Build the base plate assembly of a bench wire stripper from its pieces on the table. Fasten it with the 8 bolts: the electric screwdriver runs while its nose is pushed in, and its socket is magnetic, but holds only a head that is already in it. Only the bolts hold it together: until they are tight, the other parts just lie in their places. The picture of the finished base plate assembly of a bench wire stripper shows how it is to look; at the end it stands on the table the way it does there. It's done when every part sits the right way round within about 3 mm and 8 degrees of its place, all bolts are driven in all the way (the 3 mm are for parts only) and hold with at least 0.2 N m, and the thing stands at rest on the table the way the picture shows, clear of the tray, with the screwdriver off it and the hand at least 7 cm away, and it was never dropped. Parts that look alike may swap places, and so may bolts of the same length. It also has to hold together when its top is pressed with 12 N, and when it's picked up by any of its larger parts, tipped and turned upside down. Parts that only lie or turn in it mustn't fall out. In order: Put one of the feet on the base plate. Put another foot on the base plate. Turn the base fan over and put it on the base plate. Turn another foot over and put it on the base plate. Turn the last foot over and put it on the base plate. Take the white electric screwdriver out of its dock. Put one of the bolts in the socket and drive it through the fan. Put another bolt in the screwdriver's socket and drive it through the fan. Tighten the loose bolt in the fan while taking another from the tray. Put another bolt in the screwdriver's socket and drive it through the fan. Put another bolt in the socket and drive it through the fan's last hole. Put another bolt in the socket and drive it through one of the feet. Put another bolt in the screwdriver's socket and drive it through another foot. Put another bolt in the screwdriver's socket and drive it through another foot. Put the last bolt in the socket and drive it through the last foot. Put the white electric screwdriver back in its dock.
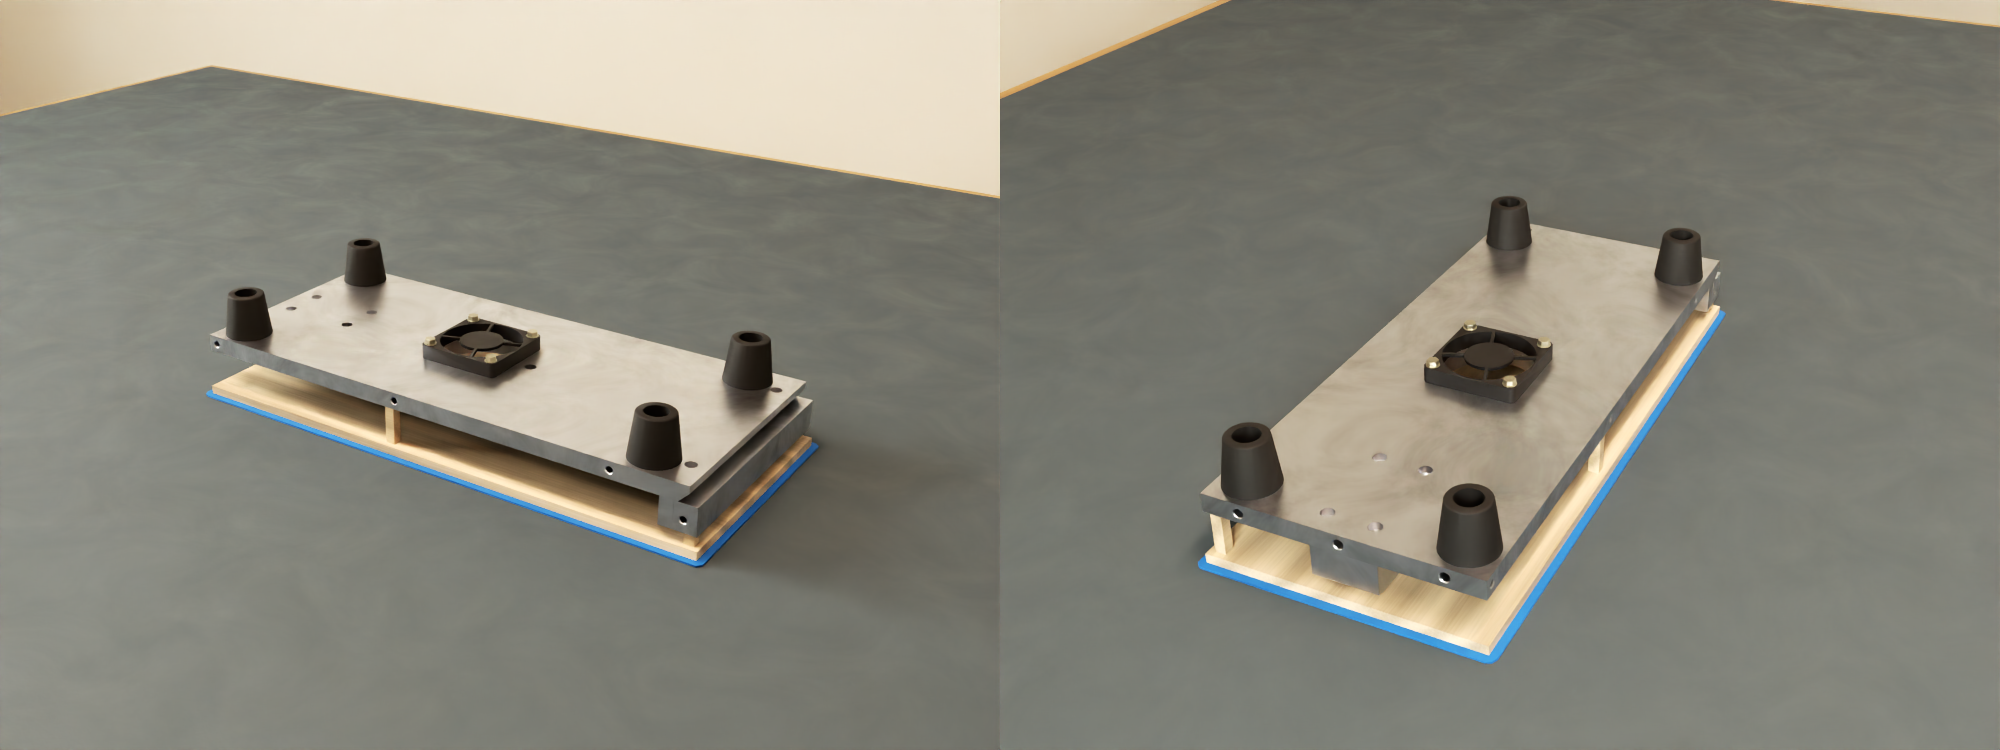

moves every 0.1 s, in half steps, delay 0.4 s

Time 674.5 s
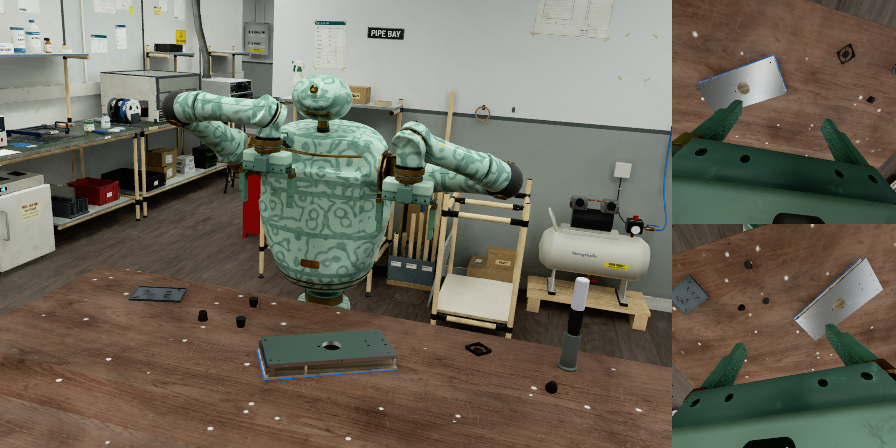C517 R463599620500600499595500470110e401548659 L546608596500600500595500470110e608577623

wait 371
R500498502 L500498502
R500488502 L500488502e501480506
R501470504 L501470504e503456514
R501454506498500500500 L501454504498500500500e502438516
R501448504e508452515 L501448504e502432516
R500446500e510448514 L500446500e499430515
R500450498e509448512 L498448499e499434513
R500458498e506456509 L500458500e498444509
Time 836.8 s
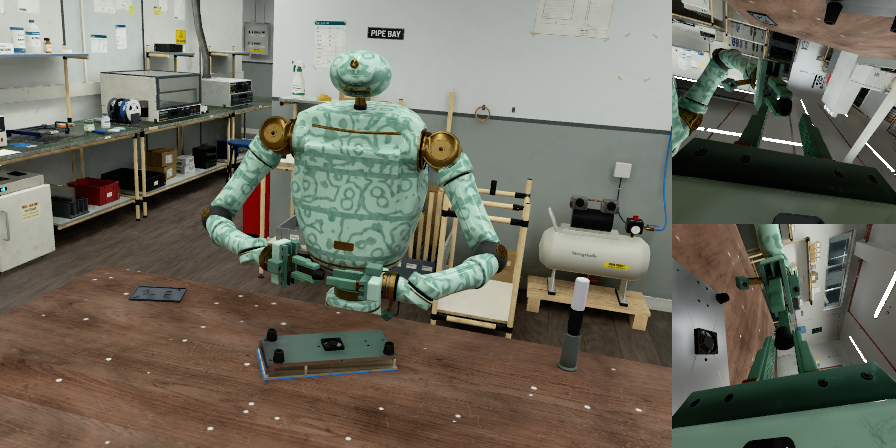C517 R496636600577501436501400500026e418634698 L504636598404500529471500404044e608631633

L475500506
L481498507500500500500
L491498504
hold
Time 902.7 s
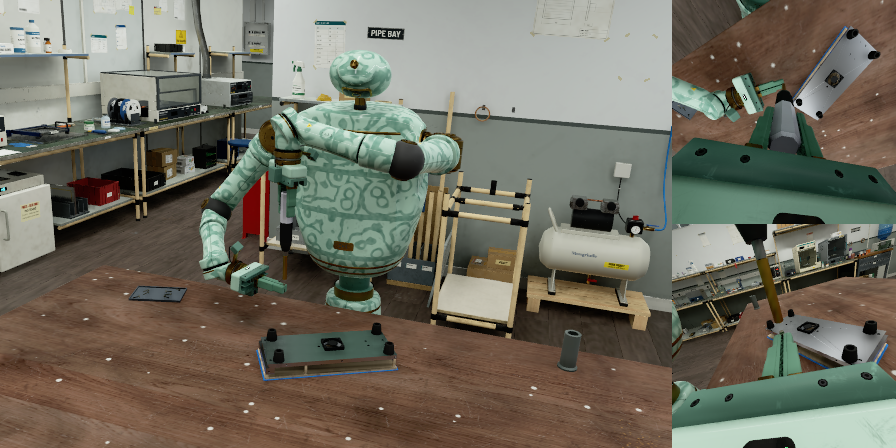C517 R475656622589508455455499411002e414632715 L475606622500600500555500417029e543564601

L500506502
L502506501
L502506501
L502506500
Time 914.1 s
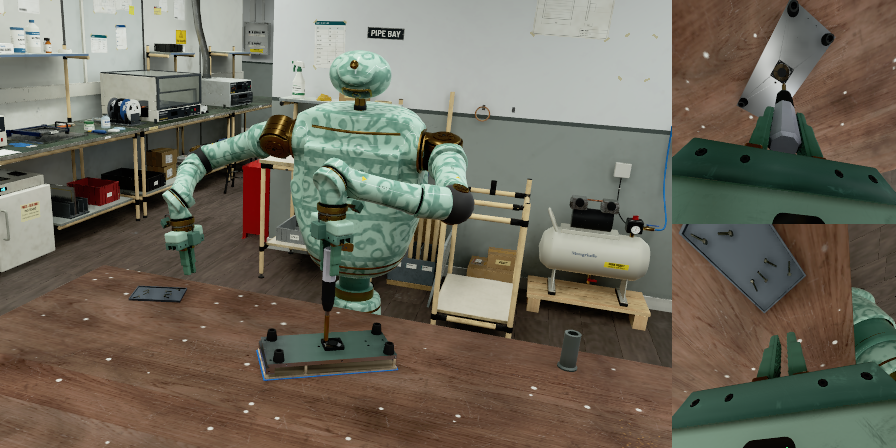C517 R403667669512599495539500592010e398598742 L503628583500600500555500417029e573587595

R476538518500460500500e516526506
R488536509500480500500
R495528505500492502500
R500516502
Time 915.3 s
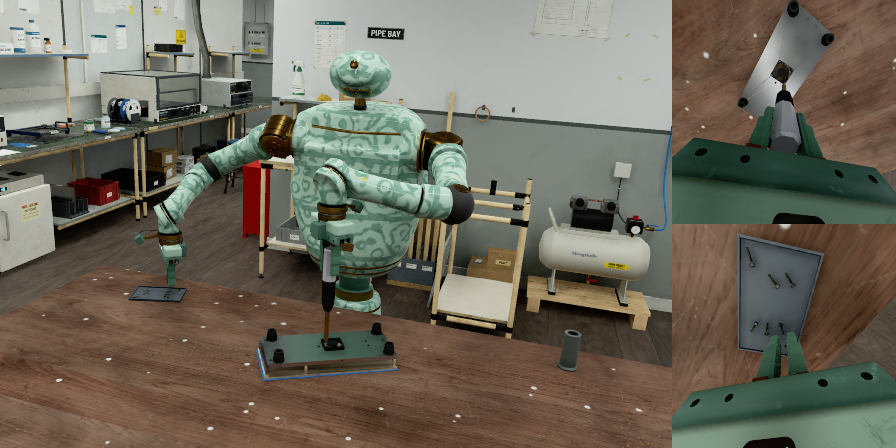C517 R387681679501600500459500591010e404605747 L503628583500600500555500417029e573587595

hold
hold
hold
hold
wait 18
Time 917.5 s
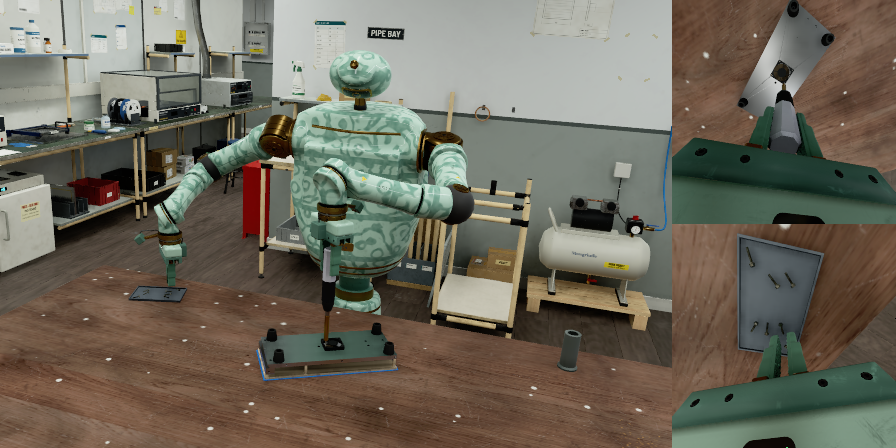C517 R387681679501600500459500591010e404605747 L503628583500600500555500417029e573587595

hold
hold
hold
hold
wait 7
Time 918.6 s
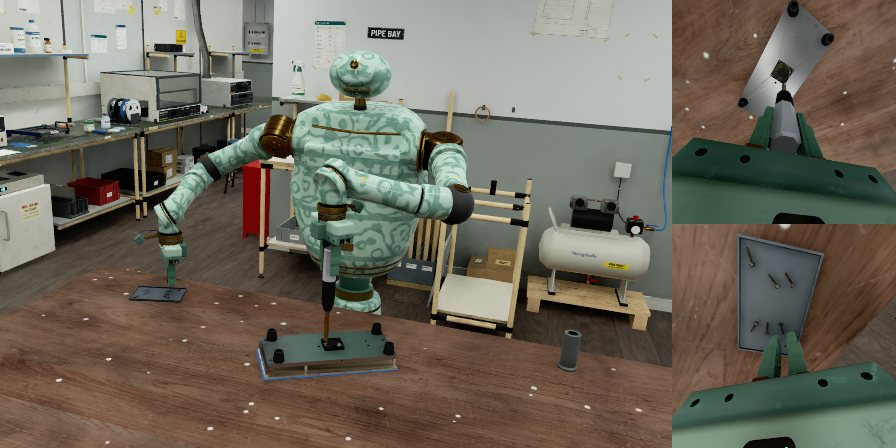C517 R387681679501600500459500591010e404605747 L503628583500600500555500417029e573587595

hold
hold
hold
hold
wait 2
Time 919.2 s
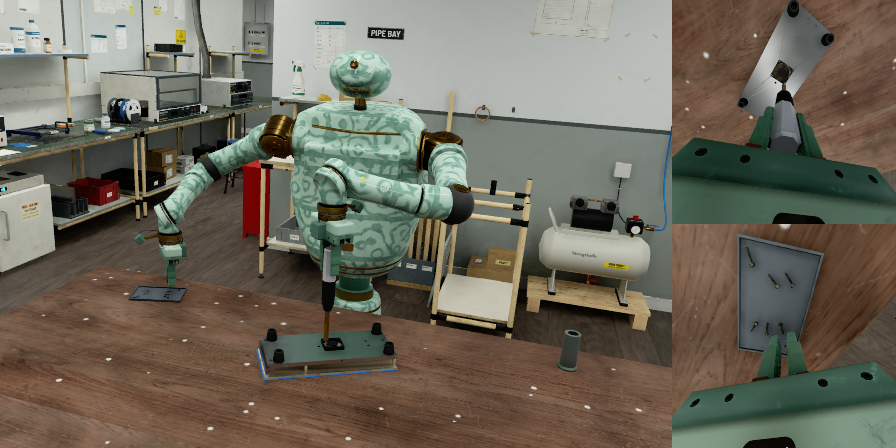C517 R387681679501600500459500591010e404605747 L503628583500600500555500417029e573587595

hold
hold
hold
hold
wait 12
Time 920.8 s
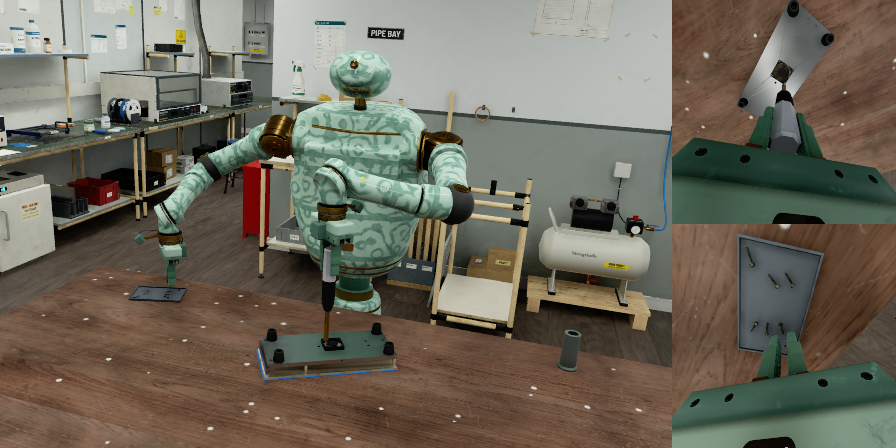C517 R387681679501600500459500591010e404605747 L503628583500600500555500417029e573587595

hold
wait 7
L502498501
L502500501
L502502501
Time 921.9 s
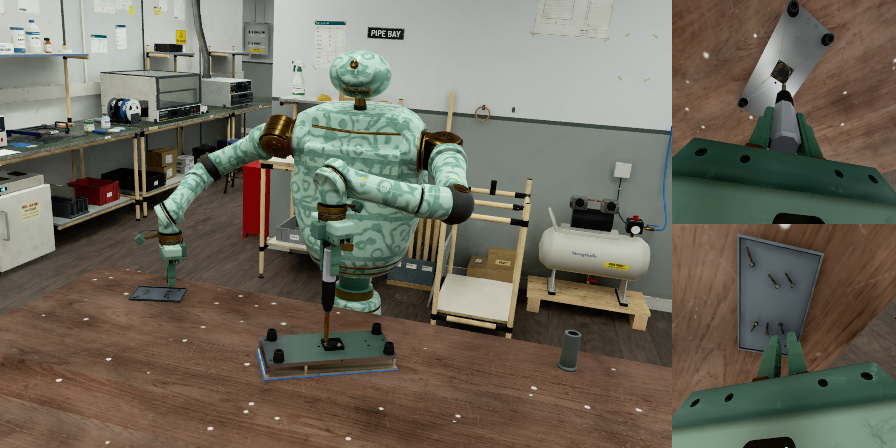C517 R387681679501600500459500591010e404605747 L503628583500600500555500417029e573587595

L502502501
L502504501
L500506502
L500496500
hold
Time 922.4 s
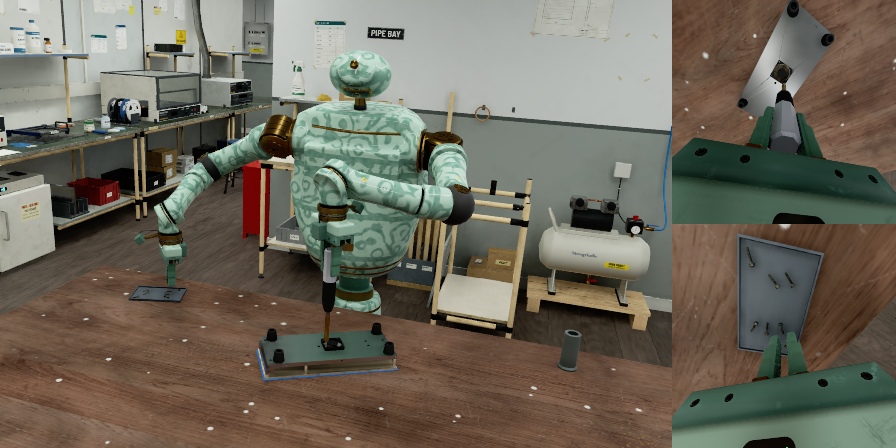C517 R387681679501600500459500591010e404605747 L503629583500600500555500417029e573587595

L500498500
L500498502
hold
hold
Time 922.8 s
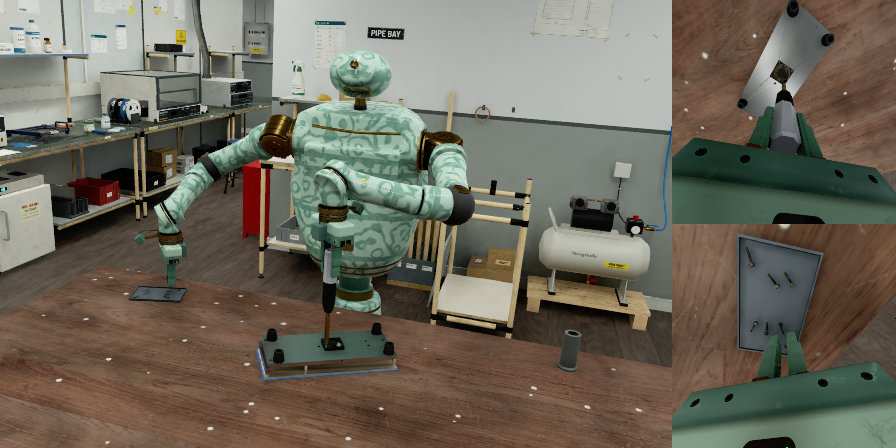C517 R387681680501600500459500591010e404605747 L503629583500600500555500417029e573587595

hold
hold
L500498502
L503498503
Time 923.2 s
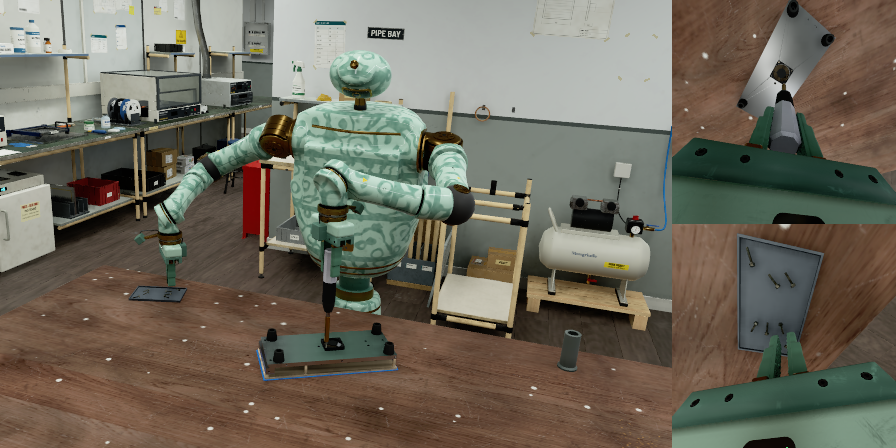C517 R387681679501600500459500591010e404605747 L503629583501600500555500417029e573587595

L501498504
L499500502
L496498501
L498498499
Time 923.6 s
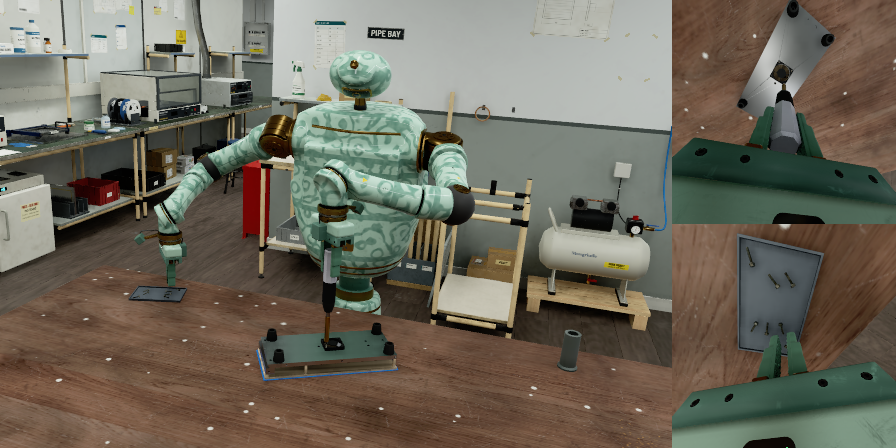C517 R387681679501600500459500591010e404605747 L503629583501600500555500417029e573587595

L499498496
L503500497
L506500499
L507500502
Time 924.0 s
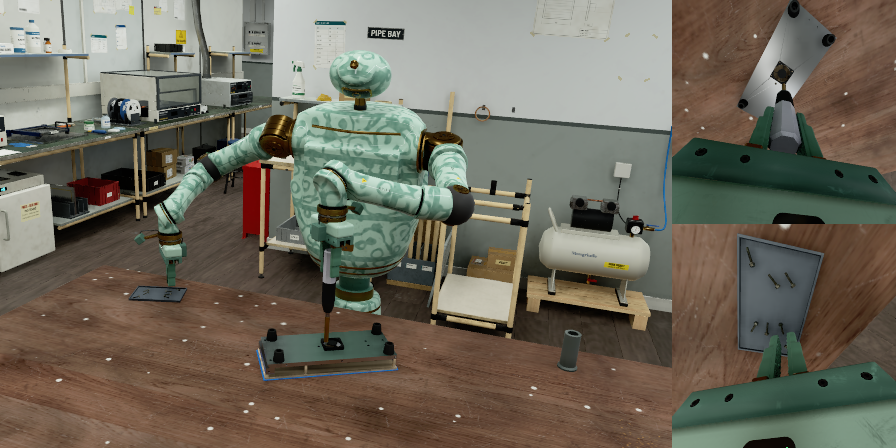C517 R387681679501600500459500591010e404605747 L503629584501600500555500417029e573587595

L503498505
L501498506
L497500505
L495500503
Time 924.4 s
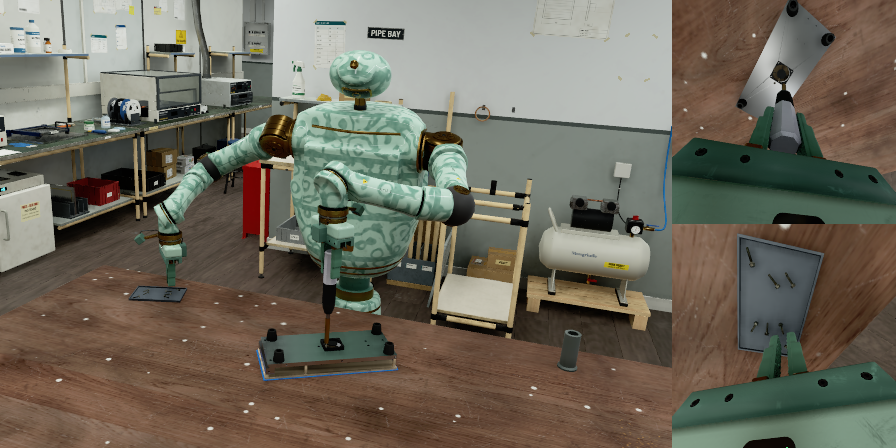C517 R387681679501600500459500591010e404605747 L504630583500600500555500417029e573588595

L496500501
L501498498
L503498497
L504500499
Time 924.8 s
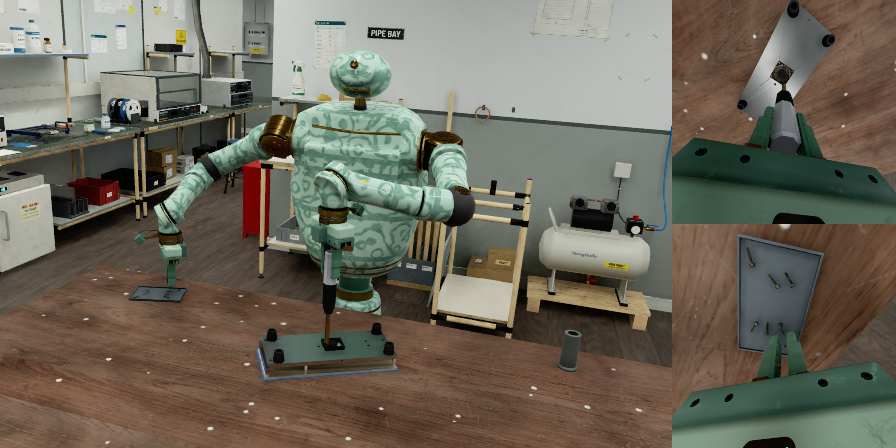C517 R387681679501600500459500591010e404605747 L503630584501600500555500417029e574588595

hold
hold
hold
hold
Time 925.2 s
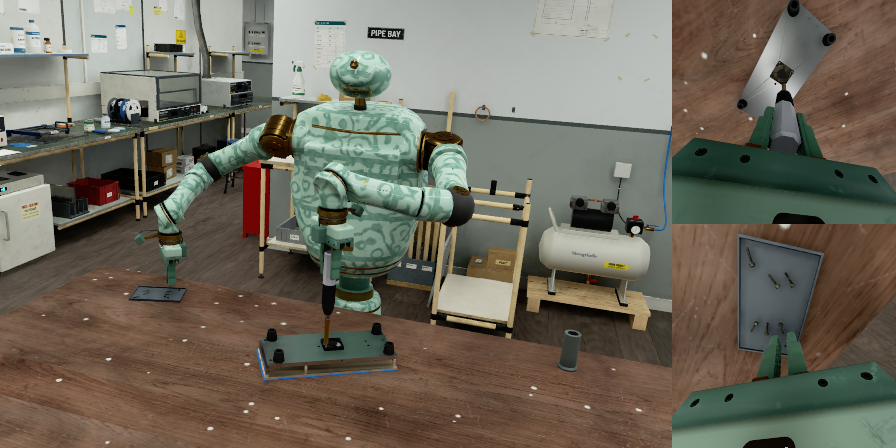C517 R387681679501600500459500591010e404605747 L503630583500600500555500417029e573588595

Le509410486
hold
hold
hold
hold
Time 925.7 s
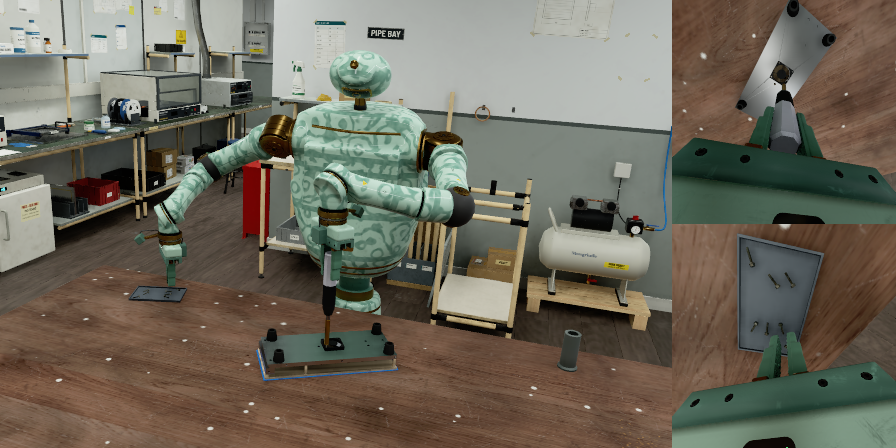C517 R387681679501600500459500591010e404605747 L504631583501600500555500417029e574588595

hold
hold
hold
hold
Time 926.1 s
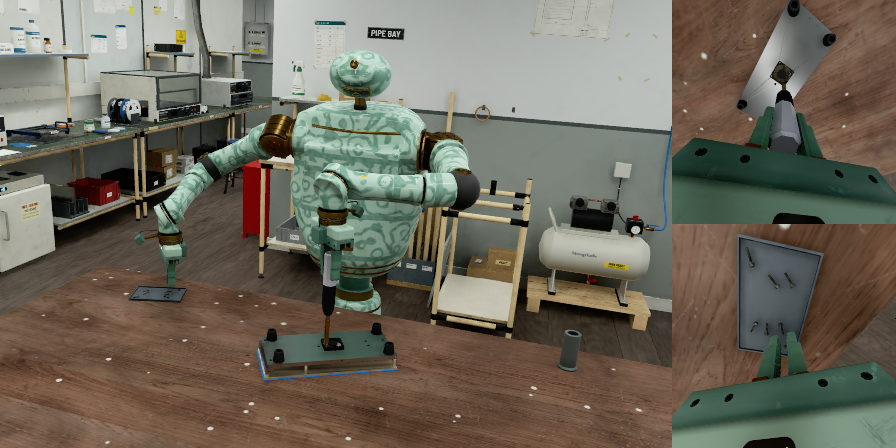C517 R387681679501600500459500591010e404605747 L503631583500600500555500417029e575577593

hold
hold
hold
hold
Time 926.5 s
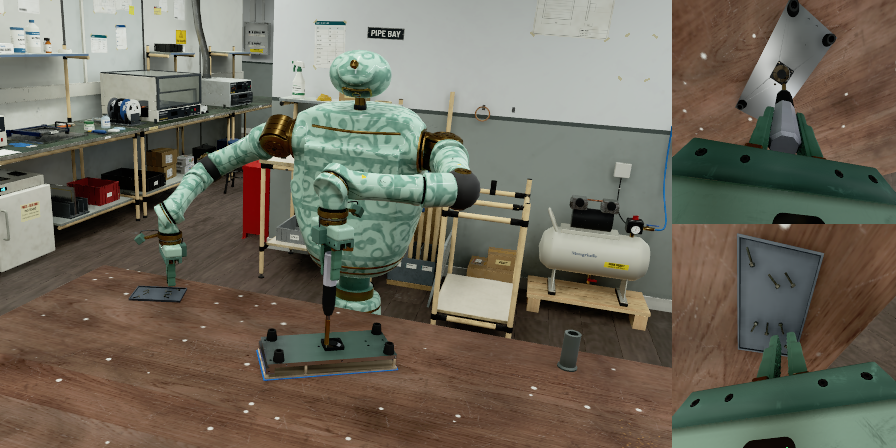C517 R387681679501600500459500591010e404605747 L503631583501600500555500417029e575577593

hold
L498496500
hold
L498500500
L498502500
L500502500
L502502500
L504500499
L504500501
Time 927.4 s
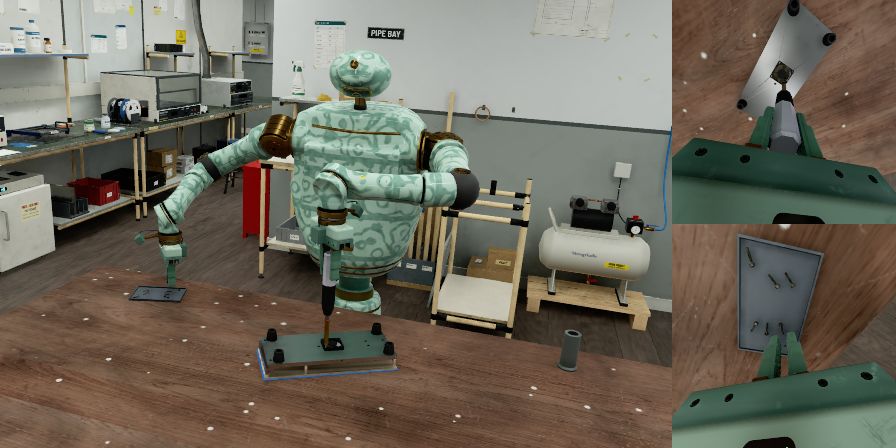C517 R387681679501600500459500591010e404605747 L503631583501600500555500417029e574577593

L505500503
L501500506
L499498504
L497498503
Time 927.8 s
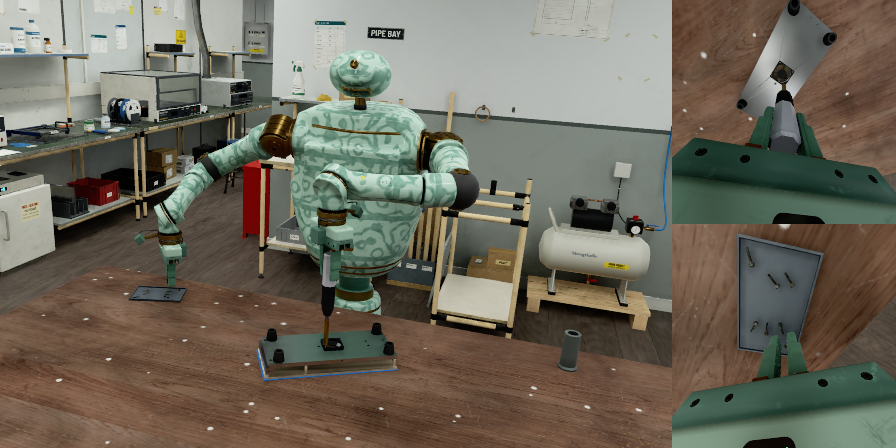C517 R387681680501600500459500591010e404605747 L503631583500600500555500417029e575578593

L496498499
L498500499
L501498498
L504498499
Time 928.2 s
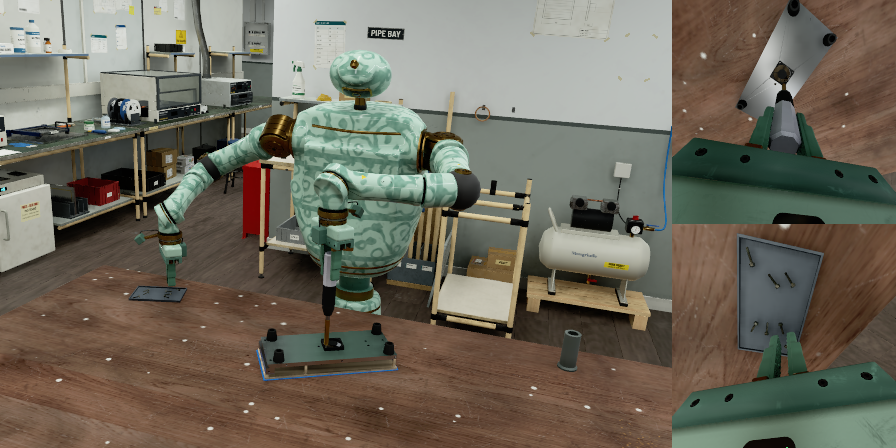C517 R387681680501600500459500591010e404605747 L503631584500600500555500417029e575578593

hold
hold
hold
hold
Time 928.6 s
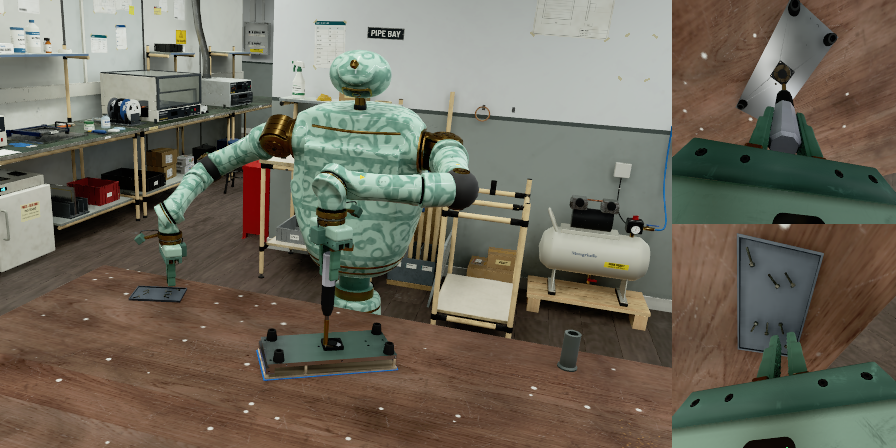C517 R387681680501600500459500591010e404605747 L503631583501600500555500417029e574577593

Le497456497
hold
L500500500
L500498500
hold
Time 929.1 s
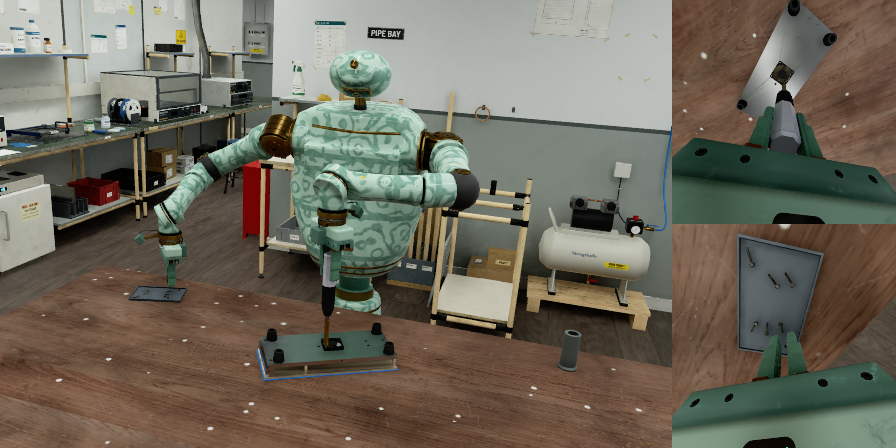C517 R387681679501600500459500591010e404605747 L503631583500600501555500417029e575578593

hold
hold
hold
hold
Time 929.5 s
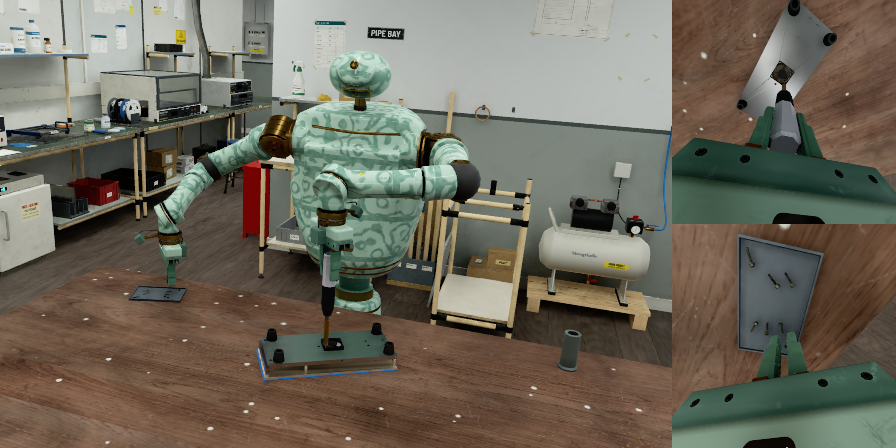C517 R387681680501600500459500591010e404605747 L503631583500600501555500417029e574572593

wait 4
L502500500
L502502500
L502502501
L502504501
L502506500
hold
L500506500
hold
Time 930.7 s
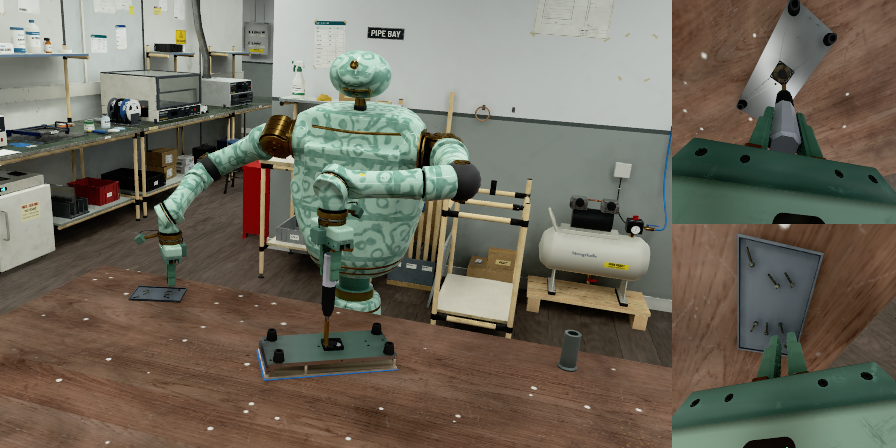C517 R387681680501600500459500591010e404605747 L503631583500600500555500417029e575572593

hold
hold
hold
hold
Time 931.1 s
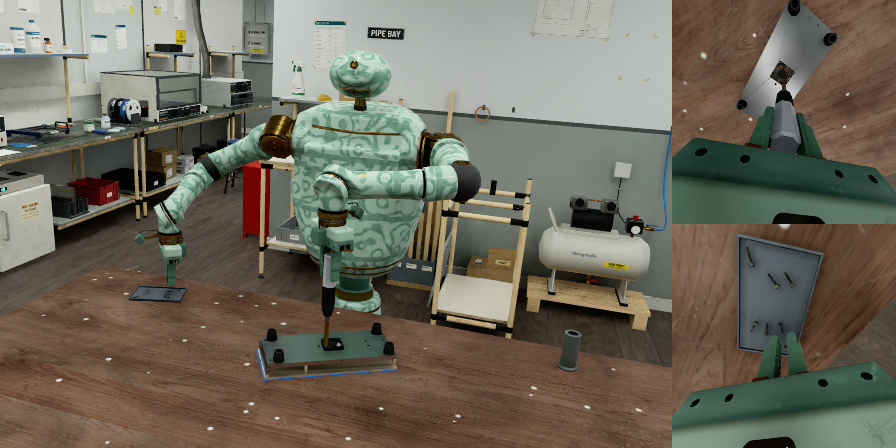C517 R387681680501600500459500591010e404605747 L503632583500600500555500417029e575573593

hold
hold
hold
hold
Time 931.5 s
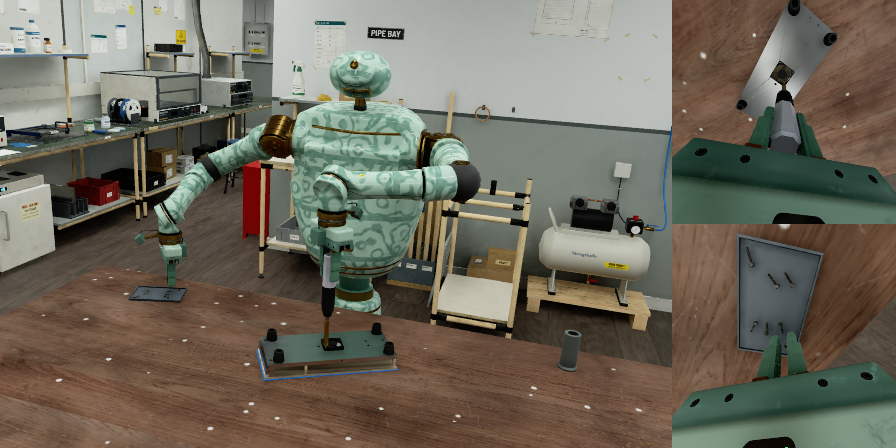C517 R387681680501600500459500591010e404605747 L503632583500600500555500417029e575573593

hold
hold
hold
hold
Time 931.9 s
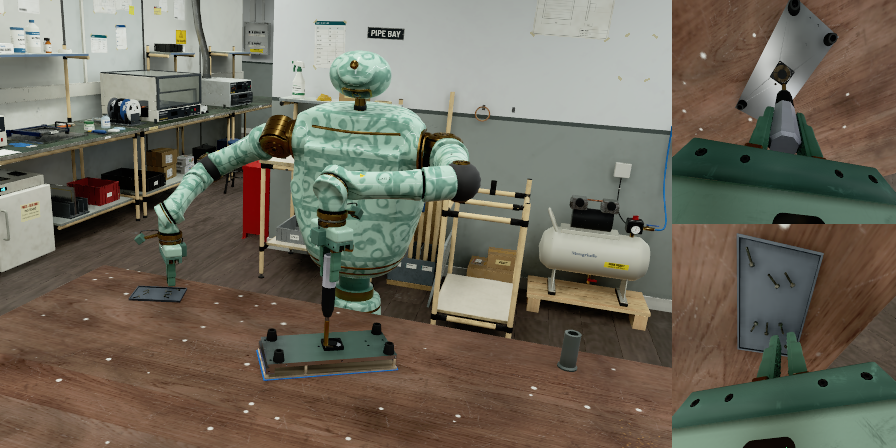C517 R387681680501600500459500591010e404605747 L503632583500600500555500417029e575573593

hold
hold
hold
hold
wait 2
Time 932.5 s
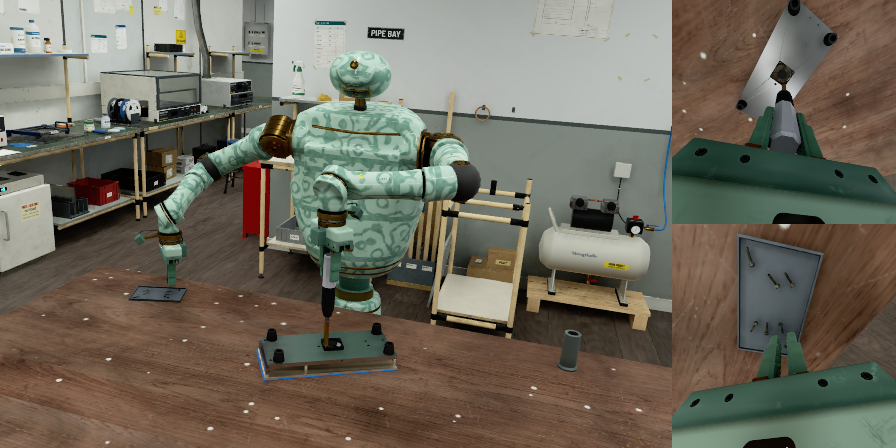C517 R387681680501600500459500591010e404605747 L503632583500600500555500417029e575573593

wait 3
R500502500
R500504498
R500506498
R498508499
R498510500
R498512500
R498512499
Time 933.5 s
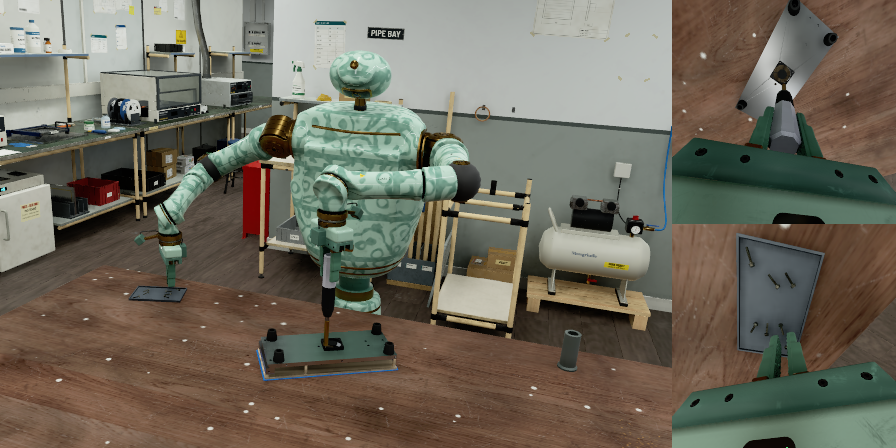C517 R387682679501600500459500591010e404606746 L503632583500600500555500417029e575573593

R498510499
R500510500
R502510500
R502508500
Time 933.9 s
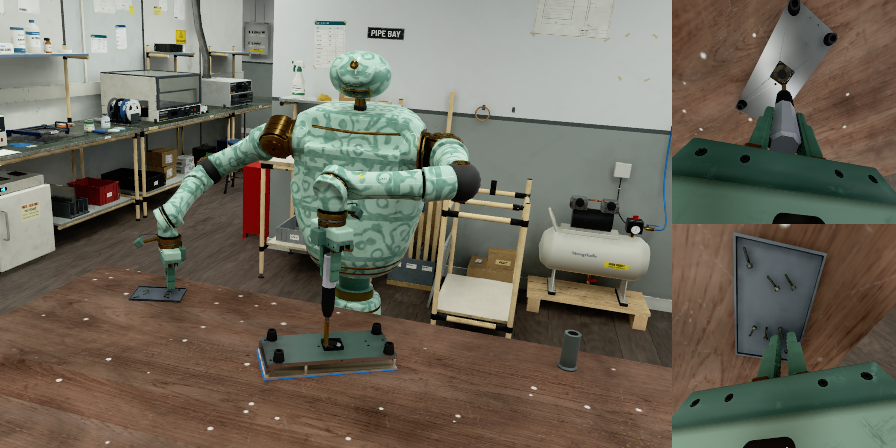C517 R386684679501600500459500591010e404607746 L503632583500600500555500417029e575573593

R502504500
R500504500
R500504500
R500500500 L500498500
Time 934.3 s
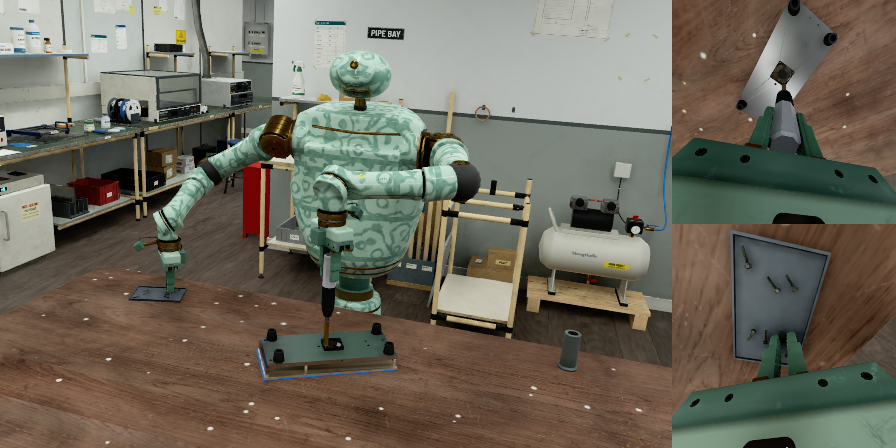C517 R386686679501600500459500591010e404608745 L503632583500600500555500417029e575573593

hold
hold
hold
hold
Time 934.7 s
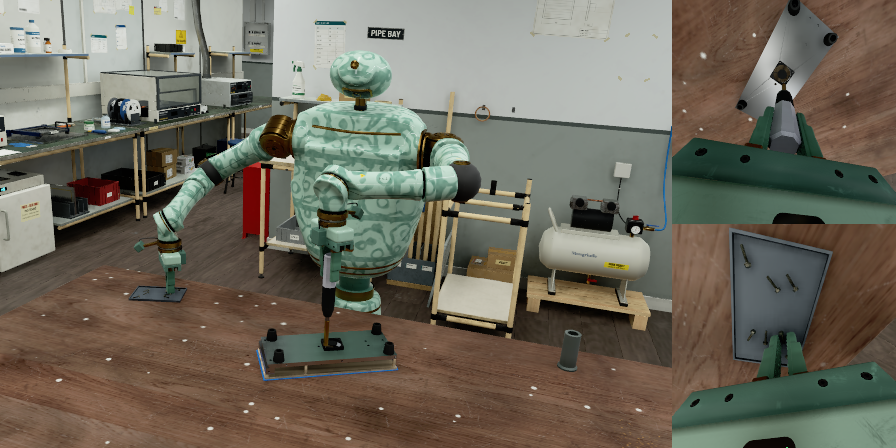C517 R386687679501600500459500591010e405609745 L503632583500600500555500417029e575573593

hold
hold
hold
R500500502
R500500502500500500490
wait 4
